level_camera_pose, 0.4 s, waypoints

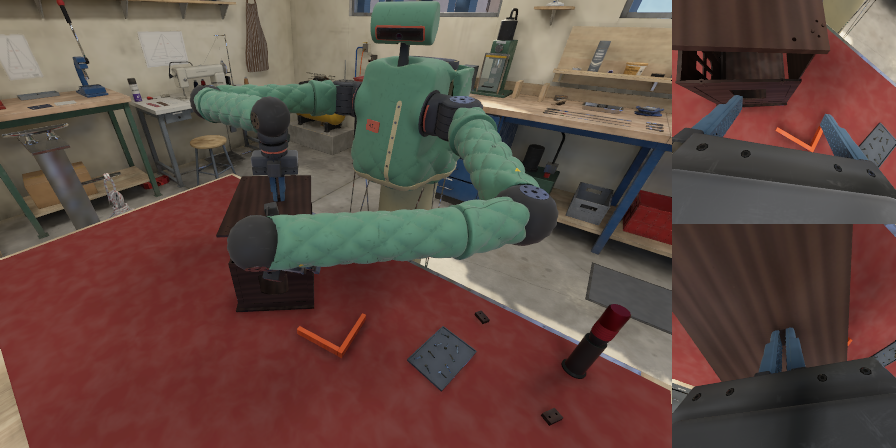R -150 397 718, -1 100 3, 100 1 7, 8. L -97 455 506, 12 77 62, 98 0 -19, 110. Base. Camera 1434, 1 56 83, 100 -1 0
R463599430499600503600501507008 L476614377512577562598500481110 B500500500

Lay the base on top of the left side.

R463602430499600503600501508000
